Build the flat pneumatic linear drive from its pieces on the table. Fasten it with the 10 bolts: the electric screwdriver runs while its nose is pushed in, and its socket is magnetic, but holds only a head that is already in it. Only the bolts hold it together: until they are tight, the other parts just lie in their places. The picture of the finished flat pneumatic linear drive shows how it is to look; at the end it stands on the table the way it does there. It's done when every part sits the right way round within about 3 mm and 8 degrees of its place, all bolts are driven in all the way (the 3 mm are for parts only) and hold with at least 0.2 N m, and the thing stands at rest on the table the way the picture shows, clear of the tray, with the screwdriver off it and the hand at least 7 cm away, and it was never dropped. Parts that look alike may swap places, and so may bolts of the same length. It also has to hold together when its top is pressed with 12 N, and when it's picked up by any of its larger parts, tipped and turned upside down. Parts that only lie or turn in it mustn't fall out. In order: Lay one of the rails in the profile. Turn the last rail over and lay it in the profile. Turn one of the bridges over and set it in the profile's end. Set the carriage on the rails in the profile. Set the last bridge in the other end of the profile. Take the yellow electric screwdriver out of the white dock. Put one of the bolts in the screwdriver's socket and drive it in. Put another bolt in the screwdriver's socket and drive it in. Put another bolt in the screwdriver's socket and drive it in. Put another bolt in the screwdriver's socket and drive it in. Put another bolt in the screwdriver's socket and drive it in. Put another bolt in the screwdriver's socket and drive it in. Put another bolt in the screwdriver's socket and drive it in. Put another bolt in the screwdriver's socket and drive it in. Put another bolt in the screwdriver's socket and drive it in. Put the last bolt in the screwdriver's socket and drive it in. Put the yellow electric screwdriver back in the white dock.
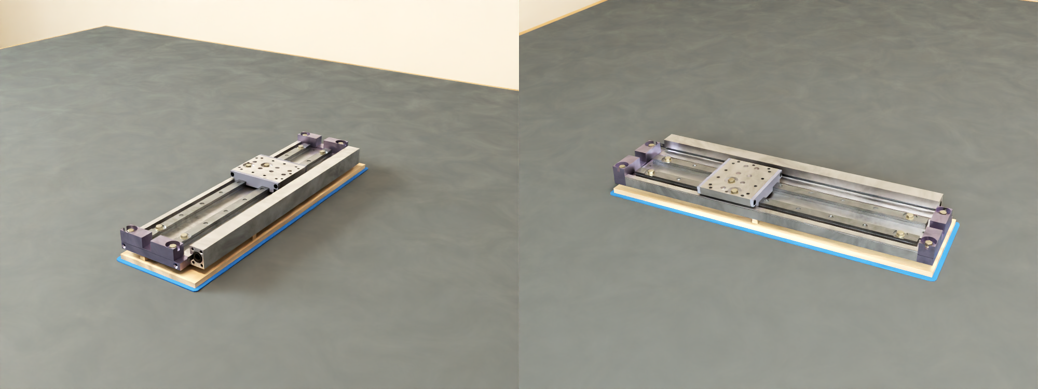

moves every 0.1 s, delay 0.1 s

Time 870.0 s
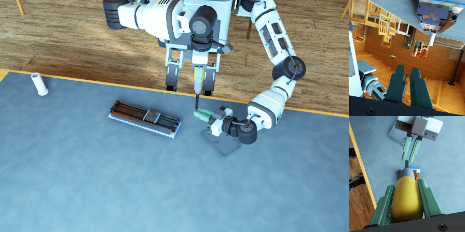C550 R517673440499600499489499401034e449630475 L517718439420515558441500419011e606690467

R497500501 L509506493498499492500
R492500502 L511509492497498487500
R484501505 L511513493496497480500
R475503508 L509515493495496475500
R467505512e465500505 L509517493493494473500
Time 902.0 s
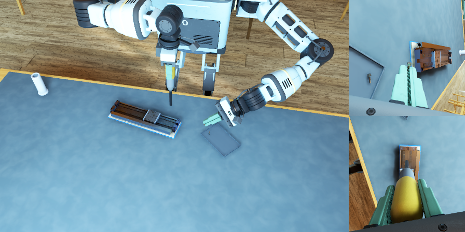C550 R494675446499600500489500401034e423632479 L525732437417555493451432554001e633680480

R540492489 L495491507467516514500e497541532
R535496491 L495491507467514514500e492542533
R528499492 L495491506467512513500
R521502493 L494492505467511512500
R514501495 L492492504472508511500
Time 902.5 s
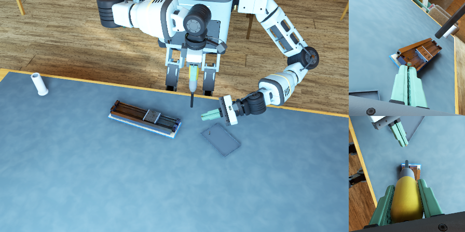C550 R514673441499600500489500401034e444630475 L523727440404528492483471594001e631700497

R508500497 L490493503478505509500
R504499499 L489494502485503506500
L490496502492502503500
L492499501497501501500
L494500500
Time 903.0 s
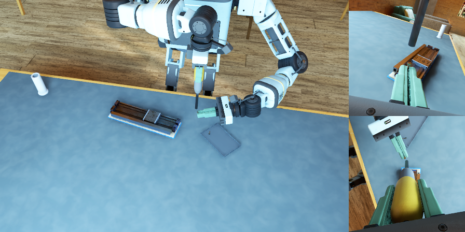C550 R517673440499600500489500401034e449630475 L518724441401515493493499600001e624710502

hold
hold
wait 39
L500499500
L499496500499500500500
L499492499499500501500
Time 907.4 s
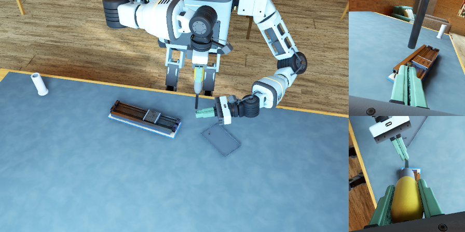C550 R517673440499600500489500401034e449630475 L517723441401515493493500600001e623710501

L499489498499500502500
L498488498498500502500
L498490499
L500493499
L501496499
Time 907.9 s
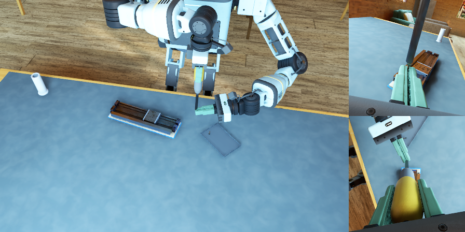C550 R517673440499600500489500401034e449630475 L516718440401513492493502600001e624709500

R500499500500502500500 L500497500
R499499500500512500500 L499498499
R499500500500521500500 L499498498500500501500
R500500500500524500500 L499498499
R500500500500525500500 L499499501
